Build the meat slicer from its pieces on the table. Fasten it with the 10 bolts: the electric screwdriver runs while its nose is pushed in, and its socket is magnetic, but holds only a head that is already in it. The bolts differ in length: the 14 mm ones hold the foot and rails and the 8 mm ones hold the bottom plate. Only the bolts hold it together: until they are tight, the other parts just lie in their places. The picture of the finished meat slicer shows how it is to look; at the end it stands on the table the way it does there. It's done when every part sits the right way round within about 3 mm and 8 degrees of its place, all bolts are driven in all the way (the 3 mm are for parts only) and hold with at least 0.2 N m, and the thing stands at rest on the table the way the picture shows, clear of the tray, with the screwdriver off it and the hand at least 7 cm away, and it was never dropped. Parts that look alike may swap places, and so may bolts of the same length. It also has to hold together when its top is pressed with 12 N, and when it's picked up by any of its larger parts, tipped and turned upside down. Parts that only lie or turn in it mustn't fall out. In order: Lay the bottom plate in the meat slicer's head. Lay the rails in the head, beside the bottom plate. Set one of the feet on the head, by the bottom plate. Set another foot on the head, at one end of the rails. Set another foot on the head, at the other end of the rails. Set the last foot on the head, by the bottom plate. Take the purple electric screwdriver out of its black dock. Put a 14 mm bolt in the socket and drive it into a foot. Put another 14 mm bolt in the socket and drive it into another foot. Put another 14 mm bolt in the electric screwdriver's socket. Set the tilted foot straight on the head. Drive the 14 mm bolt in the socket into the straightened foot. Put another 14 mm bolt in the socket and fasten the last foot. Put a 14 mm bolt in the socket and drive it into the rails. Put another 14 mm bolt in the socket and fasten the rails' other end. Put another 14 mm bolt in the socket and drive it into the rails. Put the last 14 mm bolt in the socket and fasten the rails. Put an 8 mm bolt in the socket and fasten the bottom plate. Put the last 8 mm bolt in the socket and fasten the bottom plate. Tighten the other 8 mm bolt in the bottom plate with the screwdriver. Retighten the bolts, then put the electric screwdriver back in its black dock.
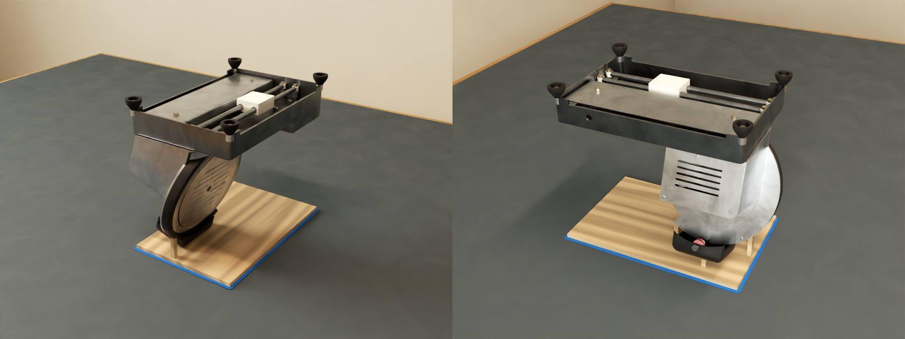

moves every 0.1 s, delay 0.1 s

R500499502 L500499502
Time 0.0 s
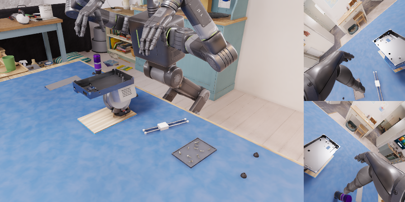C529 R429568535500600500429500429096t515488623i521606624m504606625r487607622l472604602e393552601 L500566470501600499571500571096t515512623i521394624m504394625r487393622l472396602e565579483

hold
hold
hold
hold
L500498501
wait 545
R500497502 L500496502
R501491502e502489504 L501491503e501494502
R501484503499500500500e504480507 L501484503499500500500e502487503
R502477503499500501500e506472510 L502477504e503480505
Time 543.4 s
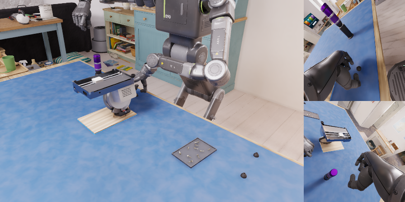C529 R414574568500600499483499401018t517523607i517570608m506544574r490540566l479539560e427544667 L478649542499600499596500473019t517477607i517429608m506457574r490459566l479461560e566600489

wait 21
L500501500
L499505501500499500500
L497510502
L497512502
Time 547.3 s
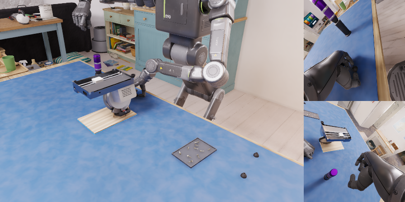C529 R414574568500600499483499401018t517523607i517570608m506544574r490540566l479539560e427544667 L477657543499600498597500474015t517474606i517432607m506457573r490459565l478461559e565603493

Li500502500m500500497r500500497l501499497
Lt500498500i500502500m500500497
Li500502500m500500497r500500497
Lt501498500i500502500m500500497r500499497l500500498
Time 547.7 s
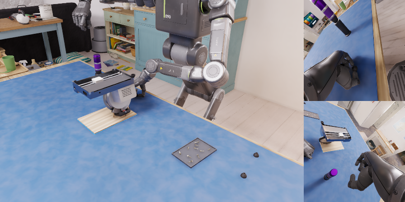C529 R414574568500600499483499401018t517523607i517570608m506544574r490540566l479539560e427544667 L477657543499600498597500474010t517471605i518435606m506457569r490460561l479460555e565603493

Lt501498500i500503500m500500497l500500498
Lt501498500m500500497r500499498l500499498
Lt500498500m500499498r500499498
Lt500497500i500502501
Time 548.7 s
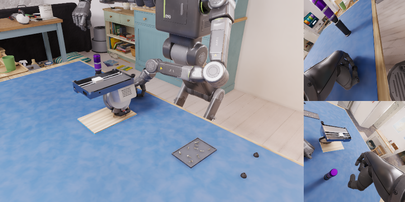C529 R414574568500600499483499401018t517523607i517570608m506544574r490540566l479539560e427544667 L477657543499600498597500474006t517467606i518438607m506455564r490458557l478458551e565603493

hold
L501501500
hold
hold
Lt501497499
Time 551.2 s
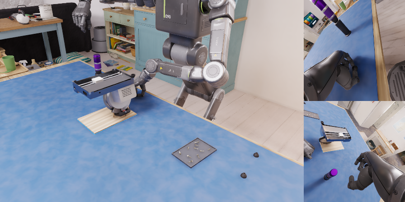C529 R414574568500600499483499401031t518516615i517581619m505544588r490540566l479539560e427544667 L477657543499600498597500474006t518467606i519438606m506455564r490458557l478458551e565603493

Rt498482501i503510500m501552518
Rt498492499i505504499m501525502
Rm501509499
Rm500503500
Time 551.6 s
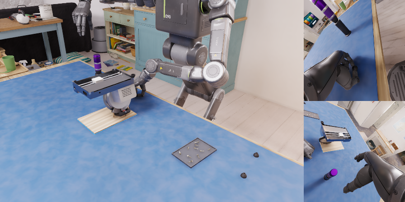C529 R414574568500600499483499401096t516489623i522604625m506603625r490540566l479539560e427544667 L477657543499600498597500474006t518467606i519438606m506455564r490458557l478458551e565603493

hold
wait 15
Rt500501500i500497501m500499500
R501498498t500506501i500489501m500493500 L501499500
R502497496499501499500t500511501i500484501m500488500 L502495500t501497499
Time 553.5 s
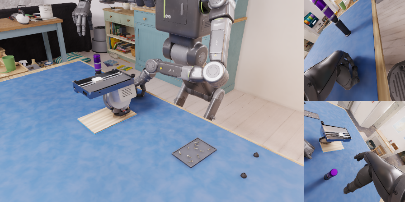C529 R414574568500600499483499401096t515489623i524604624m506606625r490540566l479539560e427544667 L477657543499600498597500474006t518467606i519438606m506455564r490458557l478458551e565603493

R503495493498501497500t500515501i500487500m500488500 L502489499i500504499
R504494490497502496500t500513500i500488500m500488500 L502482499501499500500
R505492487496502495500t499512500i500487500m500488500 L505475499505498498500
R506491485495502494500t499513500i500487500m500488500 L509469500510496495500t500496499e501489487
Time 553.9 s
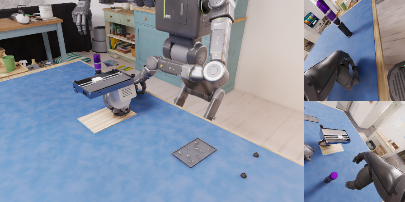C529 R415572565504600496481497402068t515505624i524586625m506590625r490540566l479539560e426544665 L477652543500600500597500475006t518468606i518438607m506455564r490458557l478458551e565602492

R507490483495502493500t500513500i500489500m500488500 L514464499516493492500
R507490483495503493500t500511500i500495500m500488500 L519461500522491489500
R507489482495503493500t500502500i500497500m500495500 L520457498527489487500
R507488481495503493500t500502500m500496500 L519455495530487486500
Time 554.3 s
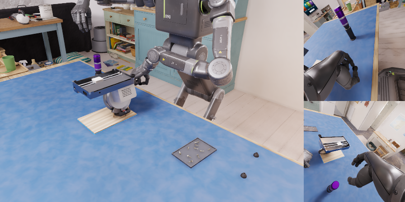C529 R418569558513598489477492403040t515519624i524574625m506575625r490540566l479539560e424546662 L484638544510597524599494484005t518467606i518438607m506455564r490458557l478458551e568597486

R508488480494503492500t500501500i500498500 L514453491531486486500
R508488479493503491500t501510498i499495499m500494498r500500498l500500498 L509451488531485486500
R508488479493503491500t501517496i499491498m500491497r500500497l501500497 L503450485530485487500
R509488479494503491500t500499500i500501500m500501500r500500499l501500500e495501488 L499449483530485487500
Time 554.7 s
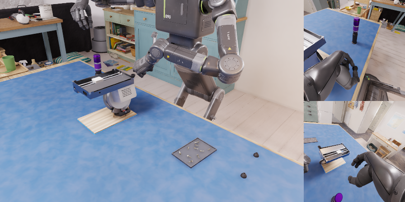C529 R421564550524595480472487405031t515524624i523570625m506570624r490540565l479539559e422547657 L489618542517576563598479498005t518467606i518438607m506455564r490458557l478458551e575592481

R509488480494503492500t499494501r500500502l500500502 L495450481529485488500
R508488480494503492500t499491502r500500502l500500502 L492450480529484488500
R508489480494503492500m500501501r500500502 L489452478529484489500
R508489480494503492500 L486453478528485489500
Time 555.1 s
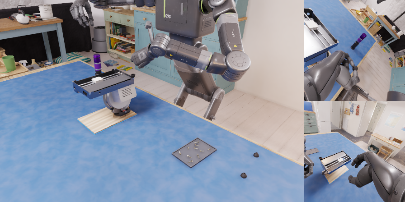C529 R424560542534590471467483407035t515522624i524572625m506573625r490540565l479539560e420548652 L486597536510542590592462507005t518467606i518438607m506455564r490458557l478458551e579588478

R508489481494504492500 L484455477528485489500
R509489481494504492500 L482456476529485489500
R509488480494503492500 L479459474529484489500
R509488479493503491500 L476462473529484489500e494499498
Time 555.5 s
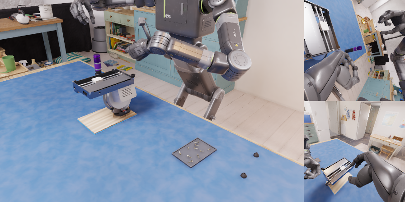C529 R427555534542583463460480410035t514521624i524572625m506572626r490540566l479539560e419550647 L478577526493504600583445508005t518467606i518438607m506455564r490458557l478458551e578587477

R509487478493503491500 L473467472529484489500
R510487478493504490500 L472472472530484488500
R511486476492504490500e497503485 L470476472530484488500
R511487476492504490500 L469481472530484488500
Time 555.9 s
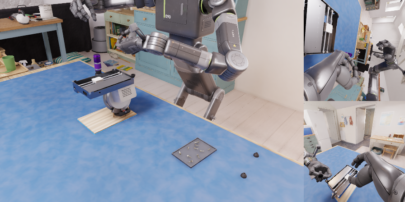C529 R431550524551572453453478414035t514521624i524572625m506572626r490540566l479539560e417552641 L466564514469468590572431500005t518467606i518438607m506455564r490458557l478458551e575587477

R512488476493504491500 L470486475527485488500
R513491477494503491500 L473490478524487489500
R513497479495503493500 L479493483519490492500
R514504481496502495500 L486496488513493494500
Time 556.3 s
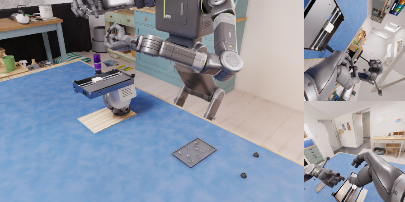C529 R436546514557561445447476419035t514521624i524572625m506572626r490540566l479539560e416554634 L453558503447446566562423486005t518467606i518438607m506455564r490458557l478458551e570587477

R515508484 L493498494507496497500
R516511486 L498499498
R515511488
R513510489
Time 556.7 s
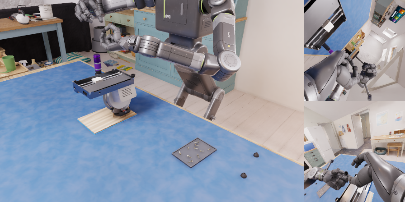C529 R441549508558558443445476420035t514521624i524572625m506572626r490540566l479539560e416558628 L449557500442442558560422482005t518467606i518438607m506455564r490458557l478458551e568587478

R509507492
R507505495
R504502498
hold
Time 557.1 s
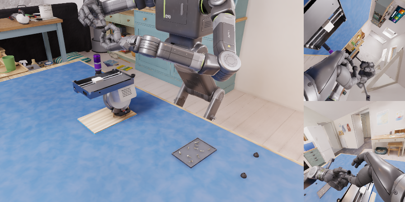C529 R444553505558558443445476420035t514521624i524572625m506572626r490540566l479539560e417560624 L449557500442442558560422482005t518467606i518438607m506455564r490458557l478458551e568587478

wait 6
Lt500496498
hold
hold
Li501504498
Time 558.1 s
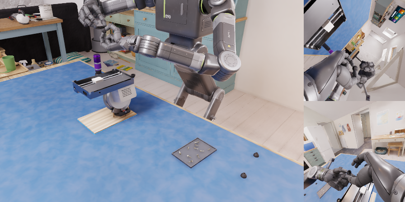C529 R444553504558558442445476420035t514521624i524572625m506572626r490540566l479539560e417560624 L449557500442443558560422482005t518467606i518438607m506455564r490458557l478458551e568587478

hold
hold
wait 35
R502500500
R504502498
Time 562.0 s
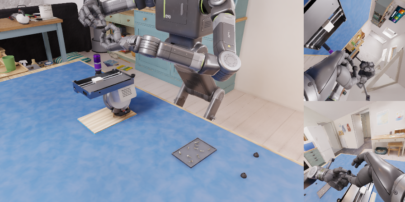C529 R444553504558558442445476420035t514521624i524572625m506572626r490540566l479539560e417560624 L449557500442443558560422482005t518467606i518438607m506455564r490458557l478458551e568587478

R506504497501500500500
R507505496
R507506495501499500500
R508506495
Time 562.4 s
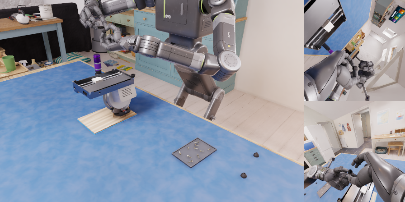C529 R446554503558558443445477420035t514521624i524572625m506572626r490540566l479539560e417561622 L449557500442443558560422482005t518467606i518438607m506455564r490458557l478458551e568587478

R507505495
R506503497
R503501498
R502500500
